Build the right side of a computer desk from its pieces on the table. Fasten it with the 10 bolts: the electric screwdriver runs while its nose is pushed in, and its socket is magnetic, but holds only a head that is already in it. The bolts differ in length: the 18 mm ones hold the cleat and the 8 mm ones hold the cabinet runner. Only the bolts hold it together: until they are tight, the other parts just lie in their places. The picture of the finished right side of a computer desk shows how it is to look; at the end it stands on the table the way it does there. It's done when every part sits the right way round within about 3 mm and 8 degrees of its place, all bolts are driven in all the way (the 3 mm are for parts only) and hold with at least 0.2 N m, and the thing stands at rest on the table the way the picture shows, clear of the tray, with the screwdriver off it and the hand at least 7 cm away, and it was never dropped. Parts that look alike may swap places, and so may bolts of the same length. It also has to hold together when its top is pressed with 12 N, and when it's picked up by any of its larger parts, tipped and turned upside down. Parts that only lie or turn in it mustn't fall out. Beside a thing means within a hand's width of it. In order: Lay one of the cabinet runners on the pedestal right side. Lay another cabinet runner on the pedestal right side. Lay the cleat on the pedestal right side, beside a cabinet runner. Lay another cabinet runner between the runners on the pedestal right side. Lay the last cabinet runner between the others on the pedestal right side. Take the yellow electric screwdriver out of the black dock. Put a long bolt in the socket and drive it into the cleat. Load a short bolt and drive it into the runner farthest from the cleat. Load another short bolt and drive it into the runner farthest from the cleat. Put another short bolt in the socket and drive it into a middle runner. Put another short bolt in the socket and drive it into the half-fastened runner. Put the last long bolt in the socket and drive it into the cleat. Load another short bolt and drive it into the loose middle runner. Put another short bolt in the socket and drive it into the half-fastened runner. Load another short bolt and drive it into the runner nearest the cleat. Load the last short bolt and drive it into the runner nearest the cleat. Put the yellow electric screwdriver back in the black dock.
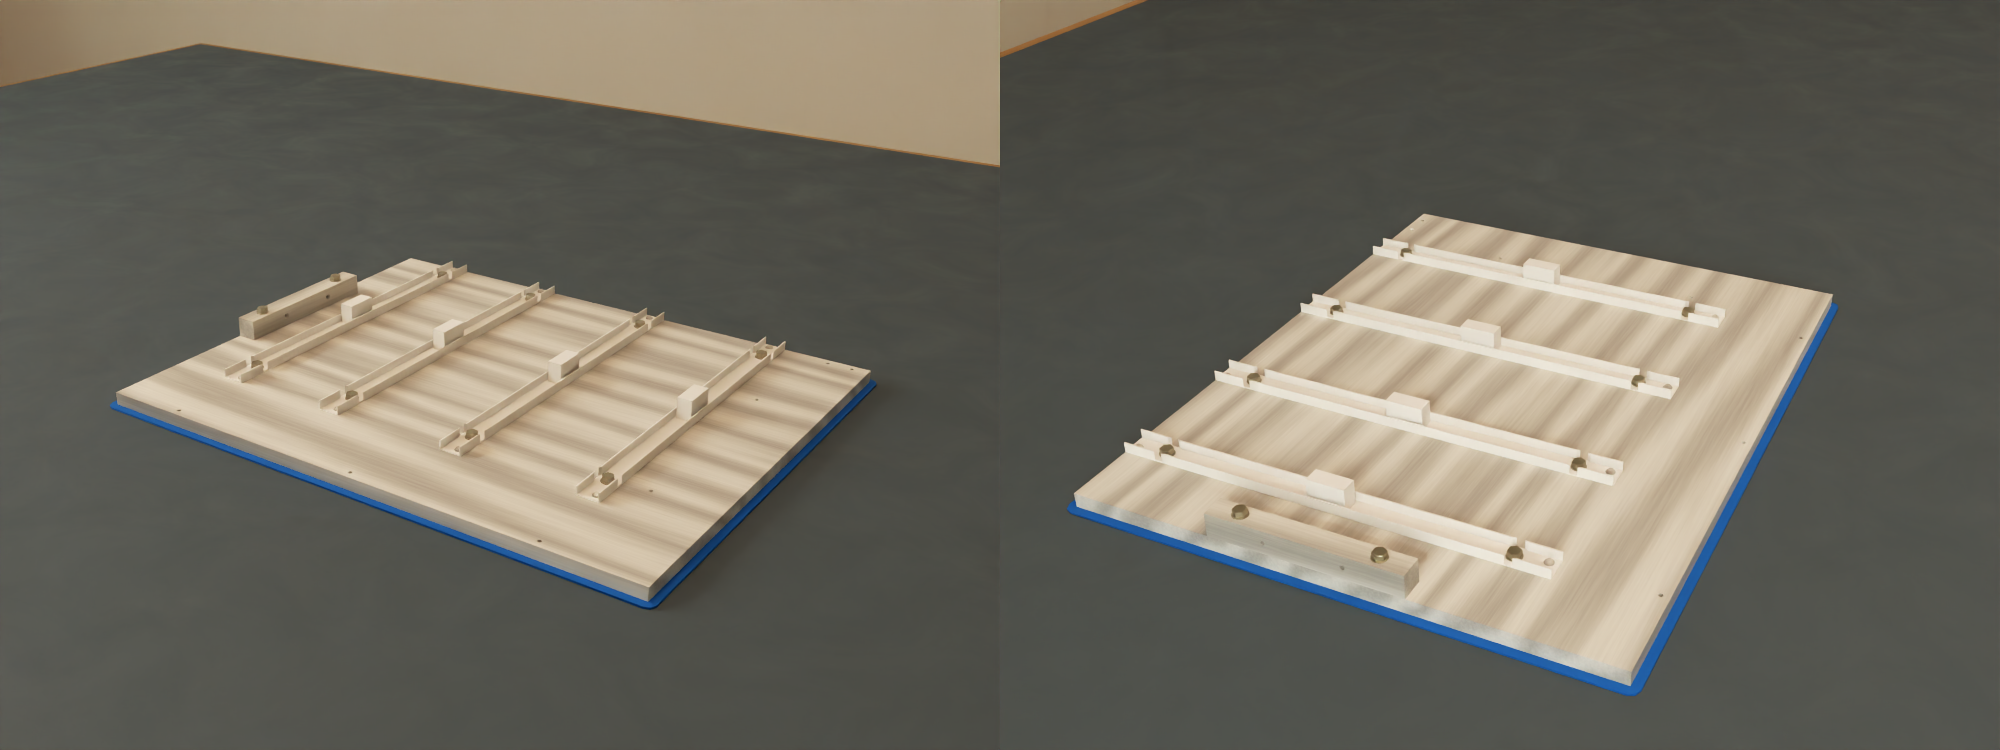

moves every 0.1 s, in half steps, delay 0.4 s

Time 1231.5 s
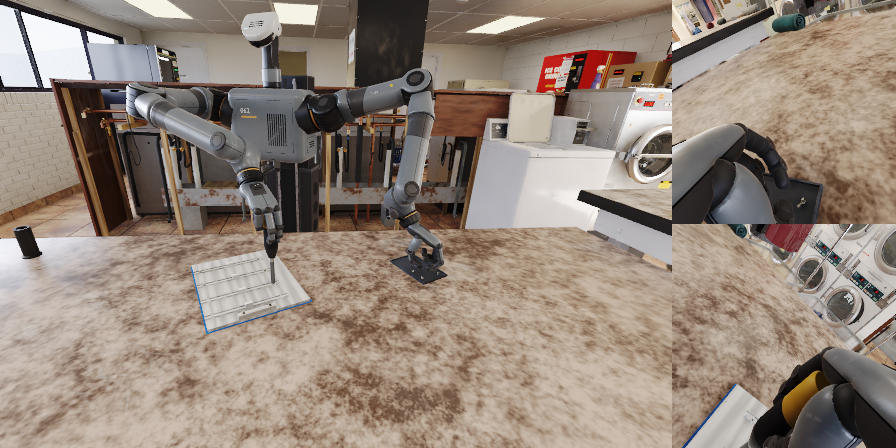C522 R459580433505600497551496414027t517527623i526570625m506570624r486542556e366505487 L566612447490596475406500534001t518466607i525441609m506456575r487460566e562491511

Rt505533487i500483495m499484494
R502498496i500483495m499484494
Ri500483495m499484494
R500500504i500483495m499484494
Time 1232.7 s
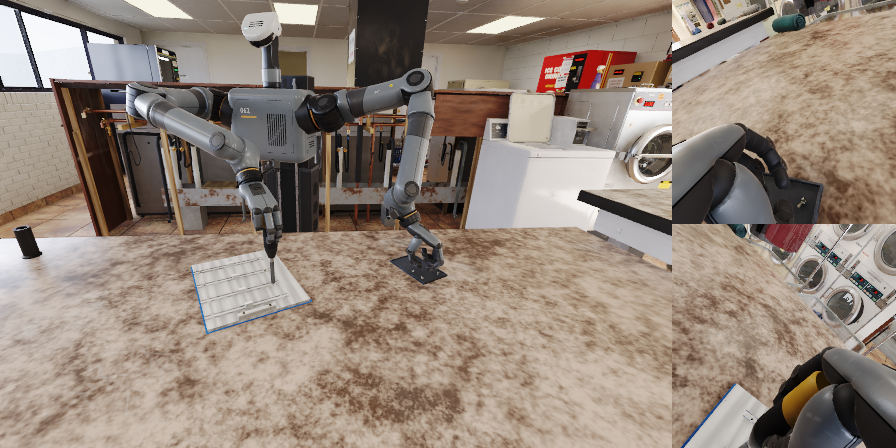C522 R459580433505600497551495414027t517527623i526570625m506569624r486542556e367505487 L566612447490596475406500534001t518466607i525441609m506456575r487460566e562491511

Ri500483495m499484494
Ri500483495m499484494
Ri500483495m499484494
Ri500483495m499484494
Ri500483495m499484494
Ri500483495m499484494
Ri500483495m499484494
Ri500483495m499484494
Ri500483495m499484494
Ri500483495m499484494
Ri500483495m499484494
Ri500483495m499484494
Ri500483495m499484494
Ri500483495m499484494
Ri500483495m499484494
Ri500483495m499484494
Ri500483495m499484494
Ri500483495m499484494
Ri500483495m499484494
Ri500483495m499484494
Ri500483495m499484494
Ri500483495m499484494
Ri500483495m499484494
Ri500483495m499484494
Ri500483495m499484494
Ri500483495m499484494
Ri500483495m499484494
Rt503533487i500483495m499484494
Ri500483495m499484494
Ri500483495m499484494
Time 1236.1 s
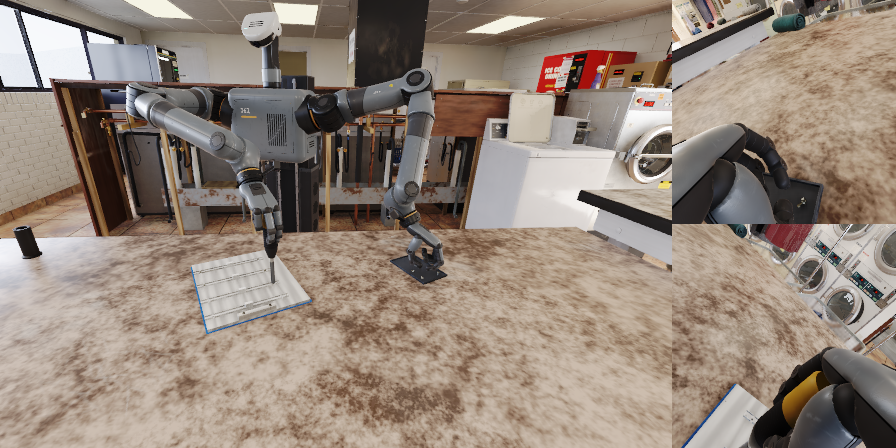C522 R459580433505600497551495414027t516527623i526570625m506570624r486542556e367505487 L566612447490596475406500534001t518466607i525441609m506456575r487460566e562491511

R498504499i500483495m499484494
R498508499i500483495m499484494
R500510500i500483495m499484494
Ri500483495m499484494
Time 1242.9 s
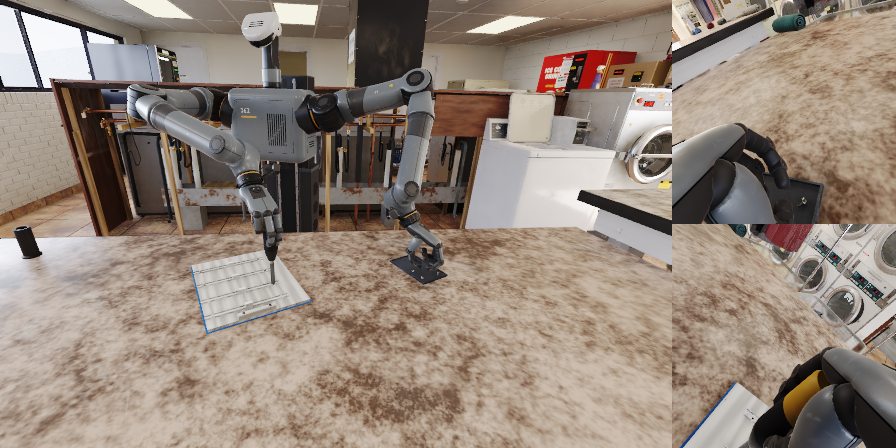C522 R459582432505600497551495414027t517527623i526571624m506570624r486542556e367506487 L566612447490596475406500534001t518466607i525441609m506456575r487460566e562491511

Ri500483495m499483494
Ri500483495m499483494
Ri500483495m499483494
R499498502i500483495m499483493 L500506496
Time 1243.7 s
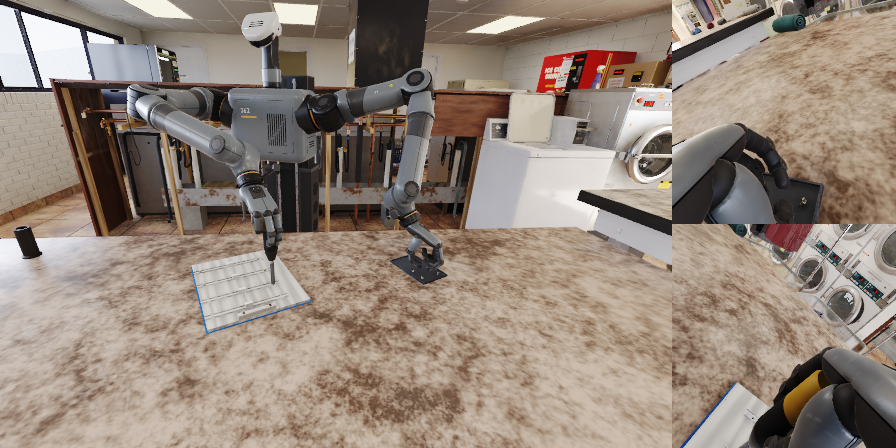C522 R459582432505600497551495414027t516527623i526571624m506570624r486542556e367506487 L566612447490596475406500534001t518466607i525441609m506456575r487460566e562491511

R498474504i500483495m499483493 L499508502
R499486502i500483495m499483493 L499504502
R500494500i500483495m499484493
Ri500483496m499484494
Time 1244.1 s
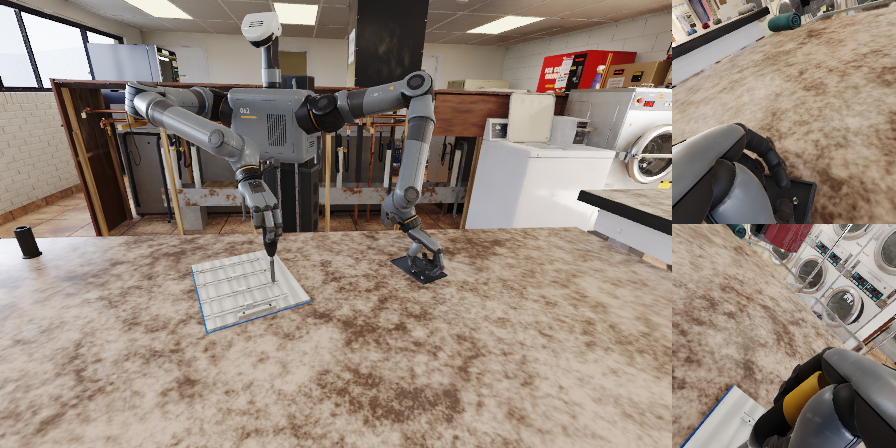C522 R459577432505600497551495414027t517527623i526570624m506570624r486542556e366503487 L565616445490596475407499536001t518466607i525441609m506456575r487460566e562494508

Ri500483496m499484494
Ri500483495m499484494
Ri500482495m499483493
Ri500482495m499483493 L499502502
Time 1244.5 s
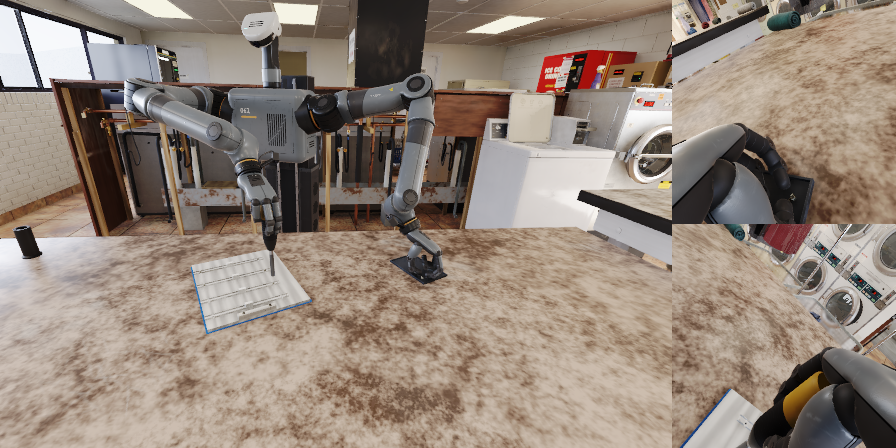C522 R459575432505600498551496414027t517527623i526570624m506570624r486542556e366502487 L566617445490596475407500536001t518466607i525441609m506456575r487460566e562495507

Ri500483495m499484493
Ri500483495m499484494 L500502500
Ri500483495m499484494 L500502500
Ri500483495m499484494 L499502502
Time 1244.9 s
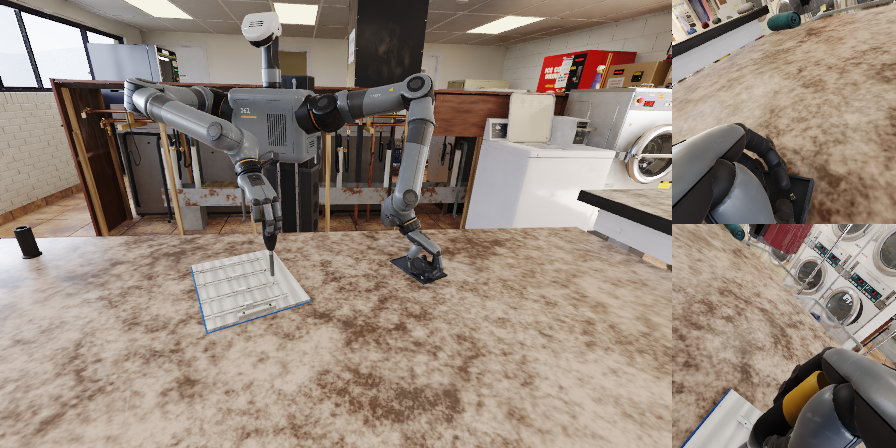C522 R459574432505600498551496414027t517527623i526571625m506570624r486542556e366502487 L566617445490596475407500536001t518466607i525441609m506456575r487460566e562495507

Ri500483495m499484493 L499502502
Ri500483495m499483493 L499502502
Ri500483495m499484493 L500504500
Ri500483495m499484494 L500504500
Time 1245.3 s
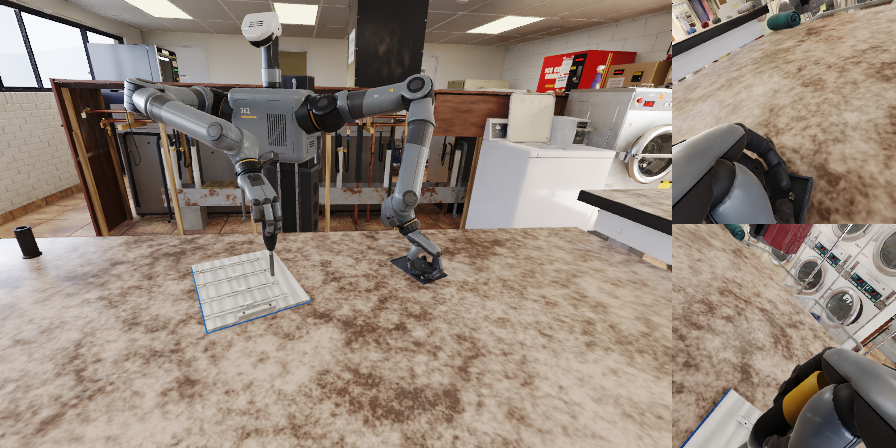C522 R459575432505600498551496414027t517527623i526571624m506570624r486542556e366502487 L565617445490596475407500536001t518466607i525441609m506456575r487460566e562495507

Ri500483495m499484494 L499498502t500500501
Ri500483495m499484494
Ri500483495m499484494
Ri500483495m499484493 L500500500
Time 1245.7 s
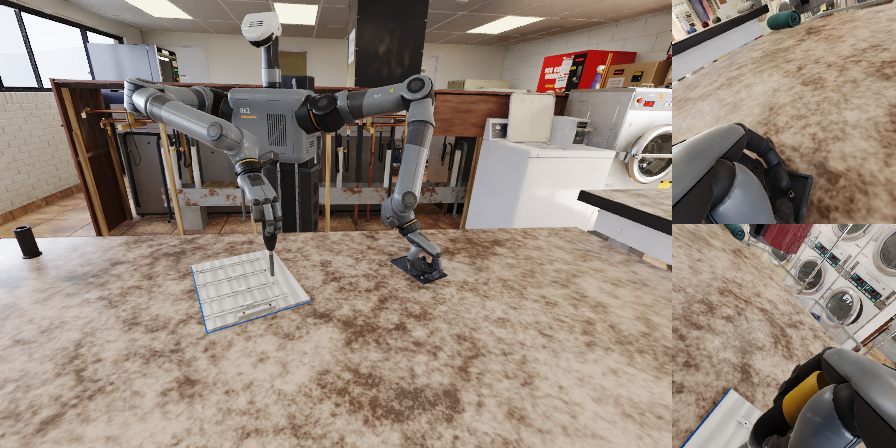C522 R459574432505600497551495414027t517527623i526571624m506570624r486542556e366502487 L565618445490596475407500536001t518466607i525441608m506456575r487460566e562496506

Ri500483495m499484493
Ri500483495m499484493
Ri500483495m499484494 Lt499501500
Ri500483495m499484494
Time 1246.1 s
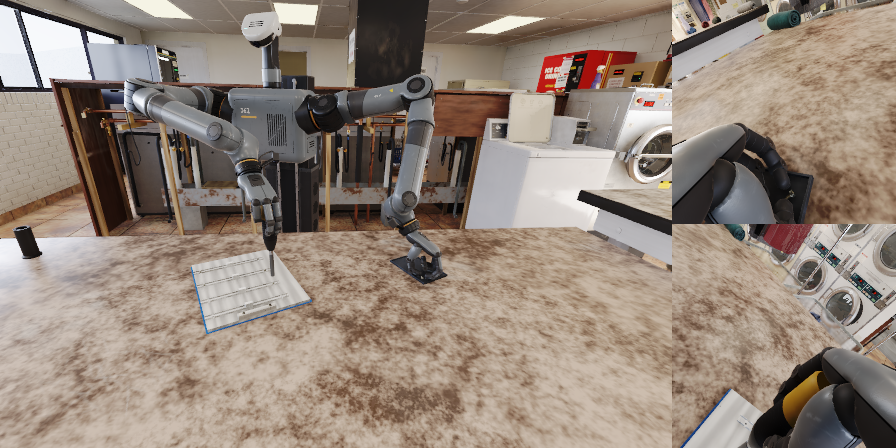C522 R459575432505600498551496414027t517527623i526571624m506570624r486542556e366502487 L565618445490596475407500536001t518466607i525441609m506456575r487460566e562495507

Ri500483495m499484494
Ri500483495m499484494
Ri500483495m499484494
Ri500483495m499484494 Lt500501501
Ri500483495m499484493
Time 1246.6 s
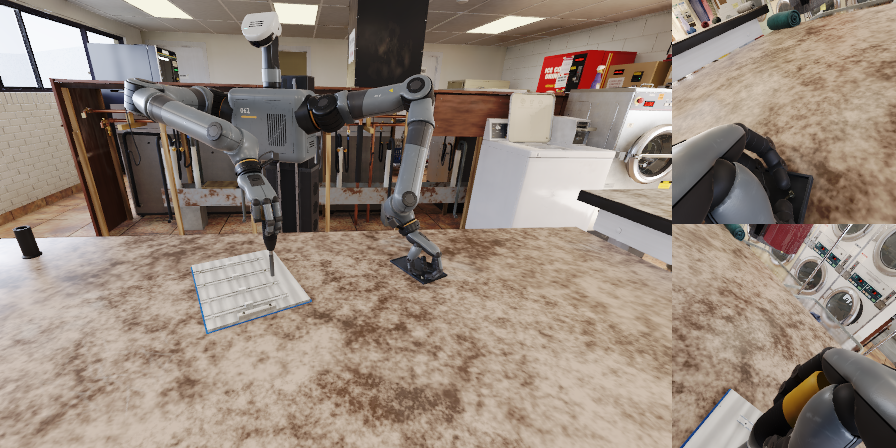C522 R459575432505600498551496414027t517527623i526570624m506570624r486542556e366502487 L565618445490596475407500536002t517466607i525441609m506456575r487460566e562495507

Ri500483495m499484493
Ri500483495m499484493
Ri500483495m499484494
Ri500483495m499484494
Ri500483495m499484494
Ri500483495m499484494
Ri500483495m499484494
Ri500483495m499484494
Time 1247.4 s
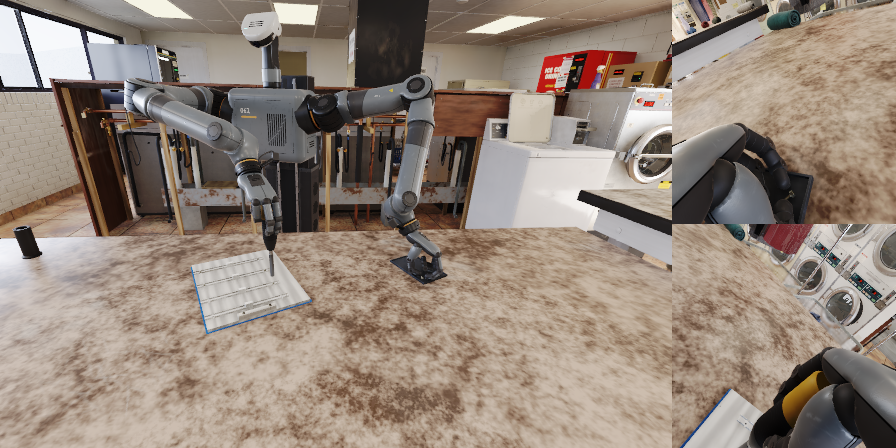C522 R459575432505600498551496414027t517527623i526570624m506570624r486542556e366502487 L565618445490596475407500536002t517466607i525441609m506456575r487460566e562495507

Ri500483495m499484493
Ri500483495m499484493
Ri500483495m499484494 Lt500501501
Ri500483495m499484494
Ri500483495m499484494
Ri500483495m499484494
Ri500483495m499484494
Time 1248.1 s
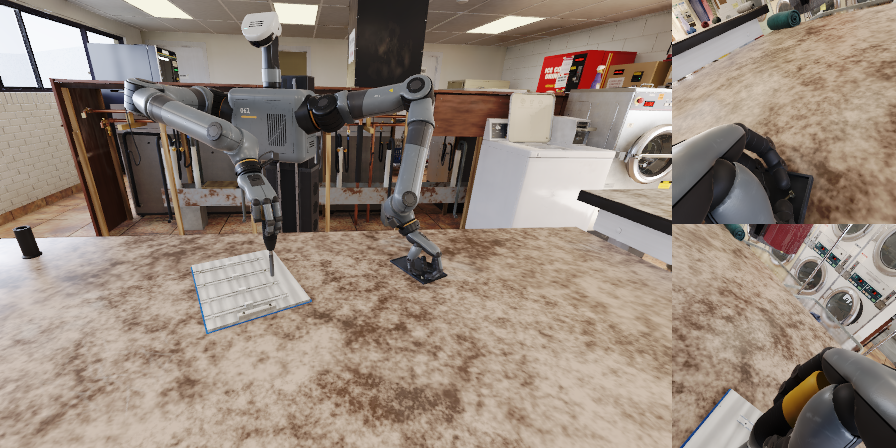C522 R459575432505600498551495414027t517527623i526570624m506570624r486542556e366502487 L565618445490596475407500536002t517466607i525441609m506456575r487460566e562495507

Ri500483495m499484493
Ri500483495m499484493
Ri500483495m499484494
Ri500483495m499484494
Ri500483495m499484494
Ri500483495m499484494
Ri500483495m499484494
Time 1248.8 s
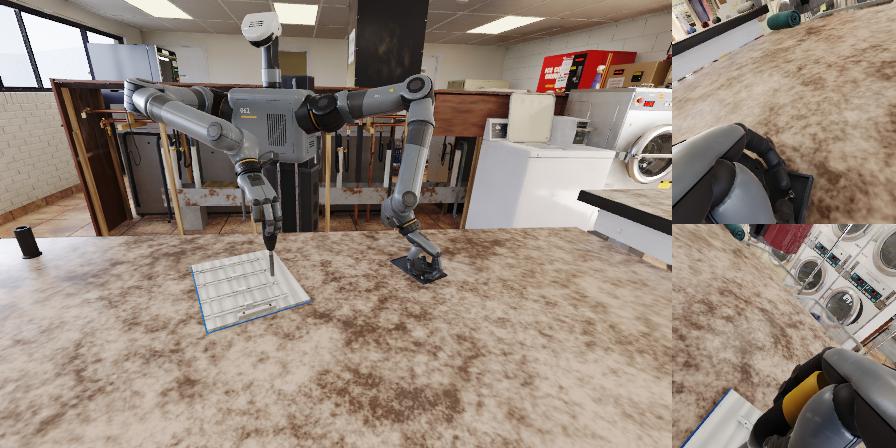C522 R459575432505600498551495414027t517527623i526570624m506570624r486542556e366502487 L565618445490596475407500536002t517466608i525441609m506456575r487460566e562495507

Ri500483495m499484493
Ri500483495m499484493
Ri500483495m499484494
Ri500483495m499484494
Ri500483495m499484494
Ri500483495m499484494
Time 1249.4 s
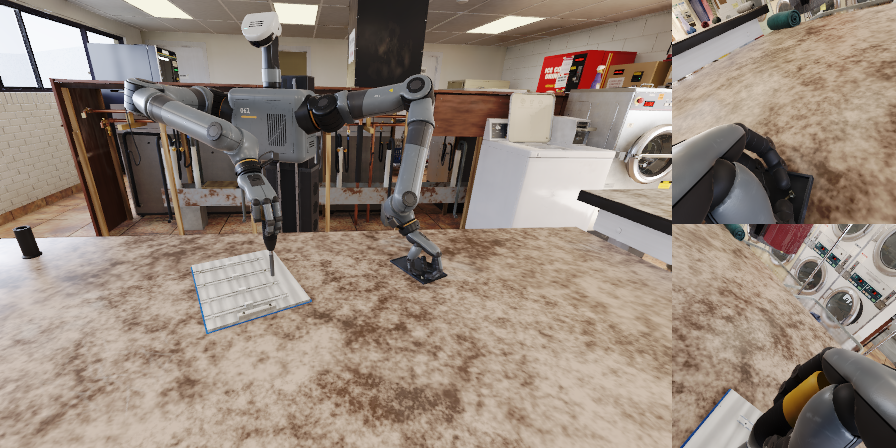C522 R459575432505600498551495414027t517527623i526570624m506570624r486542556e366502487 L565618445490596475407500536002t517466608i525441609m506456575r487460566e562495507

Ri500483495m499484494
Ri500483495m499484494
Ri500483495m499484493
Ri500483495m499484493
Ri500483495m499484494
Ri500483495m499484494
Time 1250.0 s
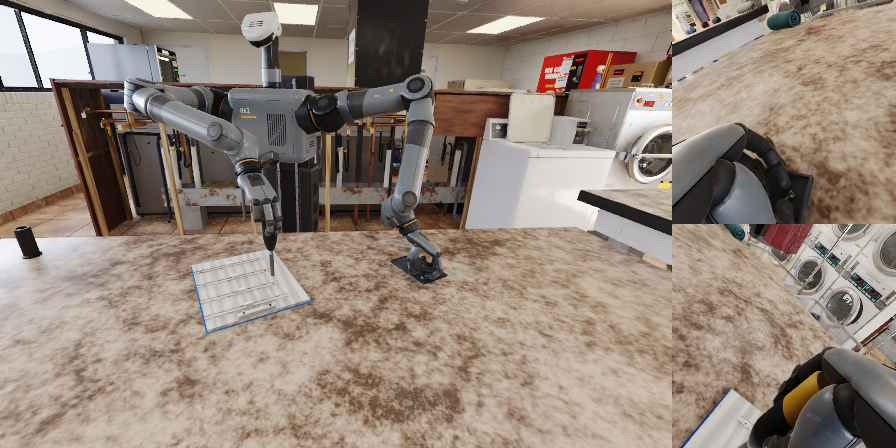C522 R459575432505600498551495414027t517527623i526571624m506570624r486542556e366502487 L565618445490596475407500536002t517466608i525441609m506456575r487460566e562495507

Ri500483495m499484494
Ri500483495m499484494 Lt499502501
Ri500483495m499484494
Ri500483495m499484494
Ri500483495m499484493
